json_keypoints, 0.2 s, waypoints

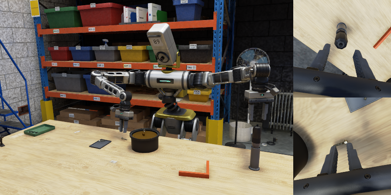R 386 -170 61, 17 -4 -98, -22 -97 0, 21. L 460 573 250, 0 0 -100, 50 -86 0, 50. Base. Camera 1634 596 602, -88 -42 -23, -43 90 -3
{"right": {"points": [365.9, -165.5, 178.8, 390.9, -150.1, 60.7, 381.8, -189.6, 60.6]}, "left": {"points": [460.5, 573.1, 369.6, 477.9, 543.1, 249.6, 442.8, 603.2, 249.7]}, "base": [0.0, 0.0, 0.000]}

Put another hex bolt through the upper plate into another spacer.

{"right": {"points": [355.9, -177.7, 174.4, 385.1, -155.2, 58.4, 387.5, -195.7, 58.3]}, "left": {"points": [460.8, 572.5, 369.5, 478.2, 542.5, 249.5, 443.1, 602.6, 249.6]}}
